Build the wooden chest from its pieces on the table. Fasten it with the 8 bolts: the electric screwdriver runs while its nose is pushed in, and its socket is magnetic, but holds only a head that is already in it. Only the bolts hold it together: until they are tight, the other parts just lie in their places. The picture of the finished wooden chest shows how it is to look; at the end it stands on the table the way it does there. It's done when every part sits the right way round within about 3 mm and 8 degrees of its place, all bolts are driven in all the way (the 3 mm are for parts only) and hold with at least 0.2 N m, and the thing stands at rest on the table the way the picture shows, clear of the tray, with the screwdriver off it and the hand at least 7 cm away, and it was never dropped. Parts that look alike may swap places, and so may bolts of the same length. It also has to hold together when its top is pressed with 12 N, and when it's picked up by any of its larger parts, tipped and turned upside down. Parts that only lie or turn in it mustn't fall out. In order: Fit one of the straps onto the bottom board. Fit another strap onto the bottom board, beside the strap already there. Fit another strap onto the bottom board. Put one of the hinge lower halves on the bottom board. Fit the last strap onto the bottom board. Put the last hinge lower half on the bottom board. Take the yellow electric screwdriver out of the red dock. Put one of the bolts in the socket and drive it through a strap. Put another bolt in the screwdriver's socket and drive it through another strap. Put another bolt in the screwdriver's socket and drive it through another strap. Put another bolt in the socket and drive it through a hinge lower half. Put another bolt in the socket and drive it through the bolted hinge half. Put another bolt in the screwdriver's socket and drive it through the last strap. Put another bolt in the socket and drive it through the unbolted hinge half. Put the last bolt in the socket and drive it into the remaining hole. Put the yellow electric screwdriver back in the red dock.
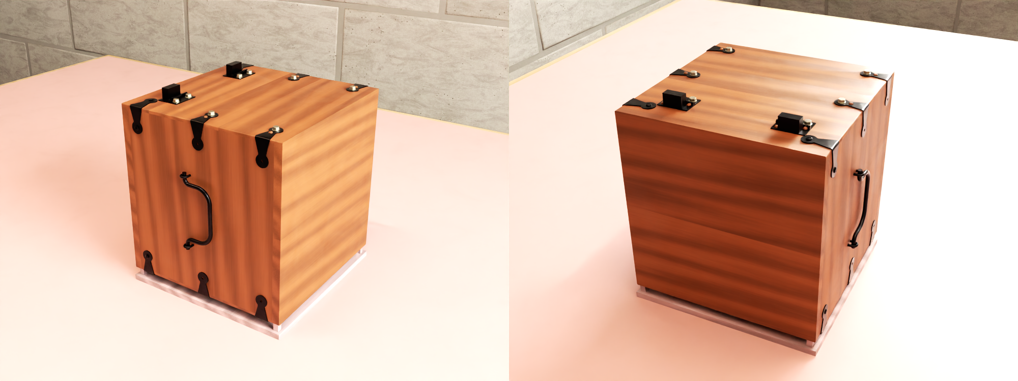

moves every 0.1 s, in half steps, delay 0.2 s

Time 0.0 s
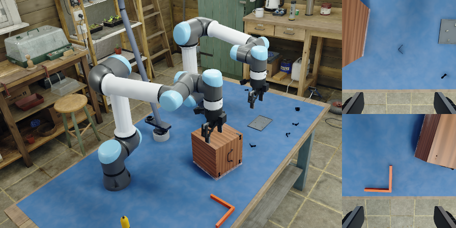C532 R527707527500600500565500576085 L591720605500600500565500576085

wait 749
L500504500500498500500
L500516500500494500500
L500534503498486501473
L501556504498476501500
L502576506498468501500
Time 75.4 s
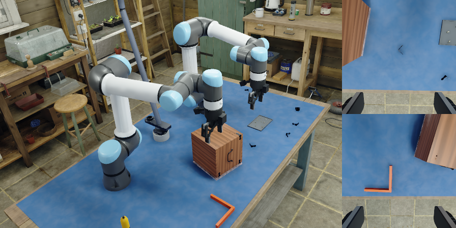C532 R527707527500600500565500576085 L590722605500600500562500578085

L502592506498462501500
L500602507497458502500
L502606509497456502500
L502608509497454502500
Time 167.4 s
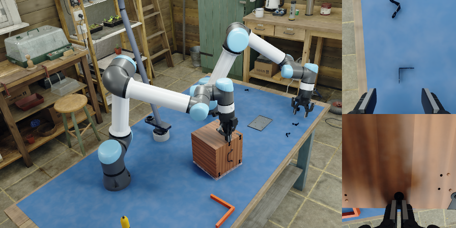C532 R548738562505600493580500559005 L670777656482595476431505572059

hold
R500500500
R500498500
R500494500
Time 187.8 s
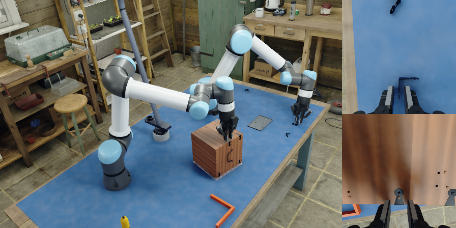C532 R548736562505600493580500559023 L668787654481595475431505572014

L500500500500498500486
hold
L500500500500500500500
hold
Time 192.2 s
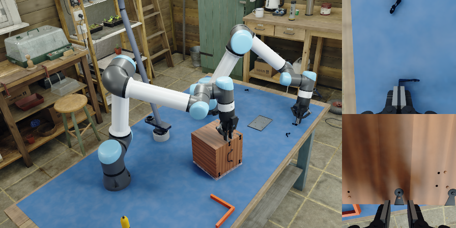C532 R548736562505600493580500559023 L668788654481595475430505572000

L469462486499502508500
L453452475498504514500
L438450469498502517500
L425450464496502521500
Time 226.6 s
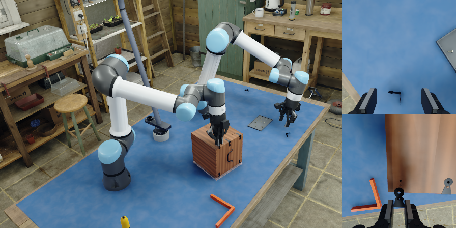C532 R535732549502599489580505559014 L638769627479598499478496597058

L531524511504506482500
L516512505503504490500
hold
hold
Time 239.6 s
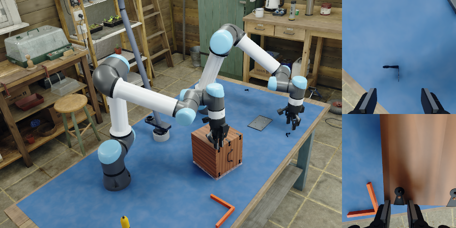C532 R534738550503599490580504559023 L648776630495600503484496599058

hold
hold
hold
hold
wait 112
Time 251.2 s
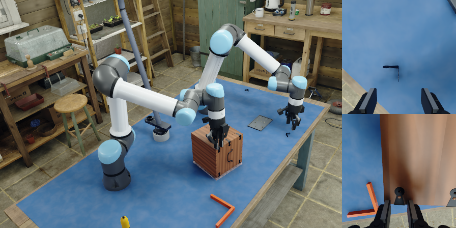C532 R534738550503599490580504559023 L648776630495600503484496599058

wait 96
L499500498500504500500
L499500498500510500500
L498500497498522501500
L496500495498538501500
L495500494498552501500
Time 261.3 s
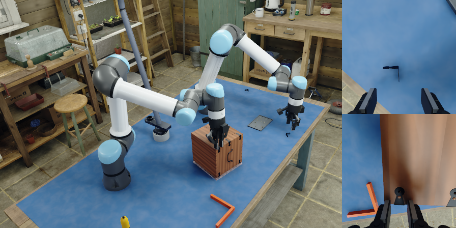C532 R534738550503599490580504559023 L648776630495600503490496599058

L494500492498564501500
L493500490497568502500
L493498490497568502500
L494498489497570502500
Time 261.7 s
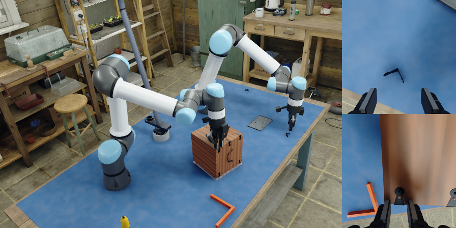C532 R534738550503599490580504559023 L647776629496600504531498595058

L494500489497570502500
L493500490497570502500
L493500490496570501500
L496498491496566501500
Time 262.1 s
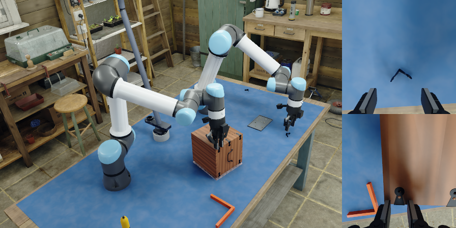C532 R534738550503599490580504559023 L645776626495600504575501566058

L494500492498556501500
L495500494498544501500
L498500497498528501500
L499500498500516500500
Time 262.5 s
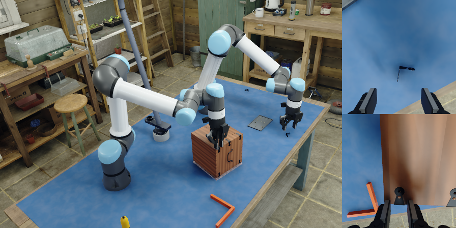C532 R534738550503599490580504559023 L644776625496600503597503526058

hold
hold
hold
hold
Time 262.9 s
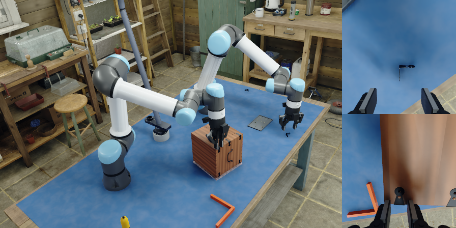C532 R534738550503599490580504559023 L643776624496600504599503515058

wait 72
L500500500500500500460
L500508500500500500460
L500518500500500500460
L498532501500500503485
L498540501
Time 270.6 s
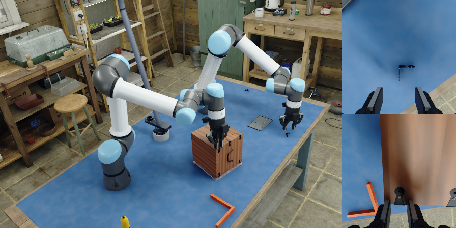C532 R534738550503599490580504559023 L643777624496600504599503515028

L498542501500500500500
L498534501
L500524500
L500514500
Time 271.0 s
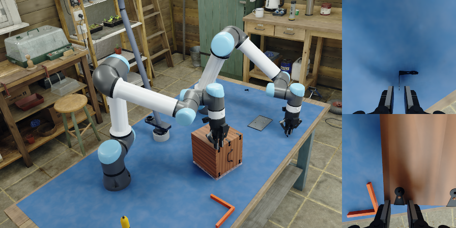C532 R534738550503599490580504559023 L643785624495600504599505516014

hold
hold
L500500500500500500486
hold
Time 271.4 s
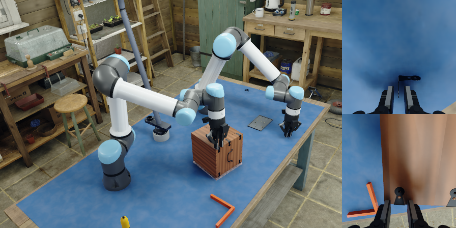C532 R534738550503599490580504559023 L643788624495600504599504515014

hold
hold
hold
hold
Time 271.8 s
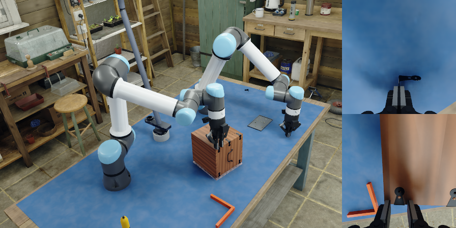C532 R534738550503599490580504559023 L643788624495600504599504515000

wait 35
R500496500 L500496500
R500490500 L500490500
R504478505500496500500 L493476500501496502500
R506470511500492500503 L484462499504492505500
R512462526499480496500 L470448498510484510500
R522462541500464493500 L455440497516476518500
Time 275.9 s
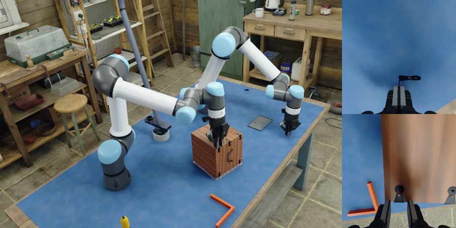C532 R535736550503599490580504560023 L643786625495600504599505517000

R531462560498450491500 L442430494521470521500
R536466573497438490500 L431424492527464525500
R539468581496432488500 L427424493529462525500
R540468582493432488500 L427424493529462525500
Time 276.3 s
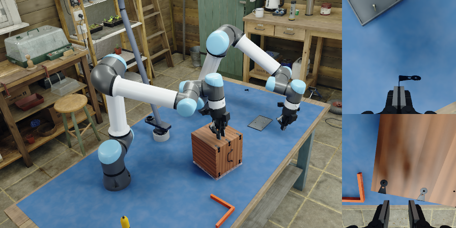C532 R539728559510599491562501578026 L634773624484598512594512533000

R542466581492432486500 L428424492531464524500
R543466583491432484500 L428424492535466523500
R542466584488434484500 L430426494538466524500
R542466584485434484500 L427426493540466522500
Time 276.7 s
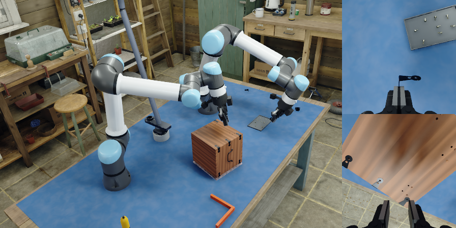C532 R548720577523597494516503599026 L618756622463590525578515561000

R540466582482434483500 L427426493540470520500
R542466581479434483500 L428426492542472518500
R540466582478434481500 L430424494545472519500
R539468581477438480500 L431426495545474519500
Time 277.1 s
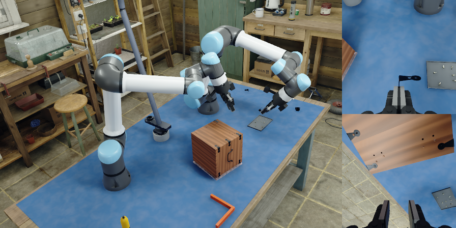C532 R557713595535594497468515593026 L602740621445575537560504580000

R539470574478444481500 L435432494542478516500
R533474563479452486500 L445442494537482512500
R527486545484464489500 L462458496527486509500
R521498527491478492500 L478474497516492508500
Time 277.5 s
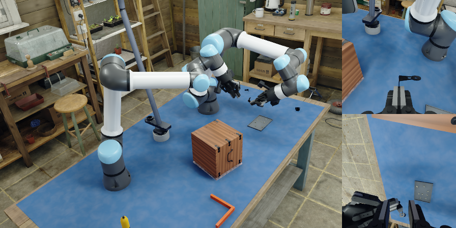C532 R566706612548588501433536565026 L587724620431556546544483588000

R518514514496490495500 L488488497509496506500
R519524505
R518532501
R518532501
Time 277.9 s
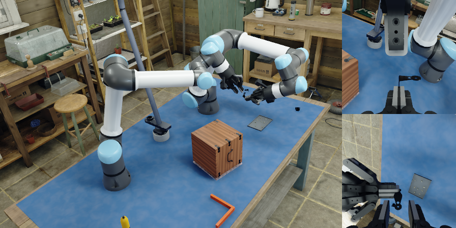C532 R571705620552585503424545548026 L581717619425546548540473588000

R516522501
R512518499
R506508498
hold
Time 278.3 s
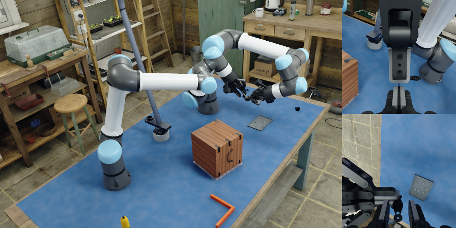C532 R574711620552585503424545548026 L581717619425545548539473588000

R500500500
hold
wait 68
R500498500500500500485
hold
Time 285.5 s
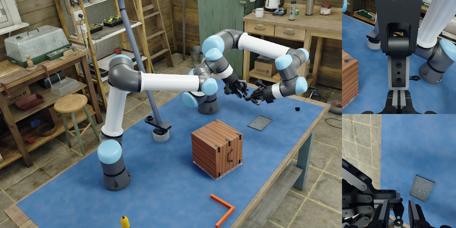C532 R575712620552585503424545548026 L581717619425545548539473588000

R498498501
hold
hold
hold
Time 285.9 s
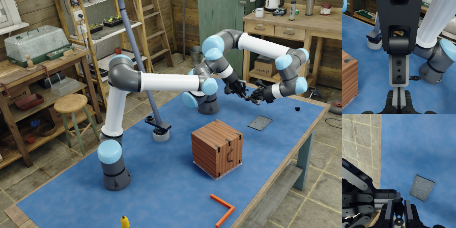C532 R575712620552585503424545548014 L581717619425545548540473588000

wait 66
L502500499500500500514
L502500499500500500507
hold
hold
hold
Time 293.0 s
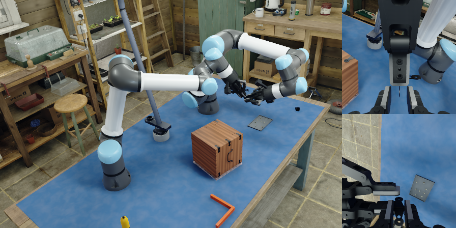C532 R575712620552585503424545548014 L581718619425545548540473588012

hold
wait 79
R498502501 L503498498
R495504504 L510494493
R485508504503506500500 L520488487
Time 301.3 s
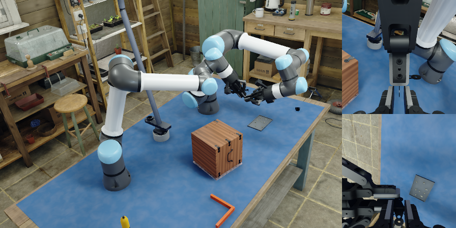C532 R575712620552585503424545548014 L581717619425545548540473588013

R476510501506514505500 L531484484499500498540
R464512495514526512500 L542490493496500495540
R452514486521538517500 L552500505496502491540
R444514480526550521500 L558518526492502486512
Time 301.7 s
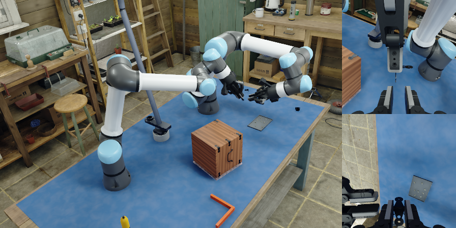C532 R571714620550586502427541555014 L587715616426547548539473588030

R441514475528558524500 L562534545490502480500
R435514471528564527500 L565544559486504475500
R437512473525566526500 L569548563484504472500
R438512475522566526500 L570550565482504471500
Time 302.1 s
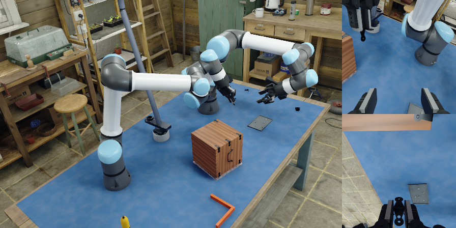C532 R559717616538592503451518585014 L600720623432558545537474589058

R439514473522566526500 L570552565484506469500
R439514473519566525500 L571550566484506469500
R438514472516566528500 L573550565484506469500
R439514473513568527500 L573550565484506469500
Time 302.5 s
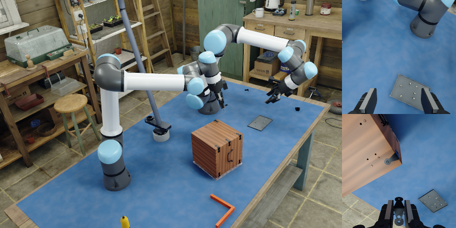C532 R545720610522597504497496600014 L615731637446575539535478591058

R439514473512568529500 L571550566484504469500
R439514473509568528500 L571550566483504468500
R441512475508566527500 L571550566483506468500
R450518478505558524500 L571548564484506469500
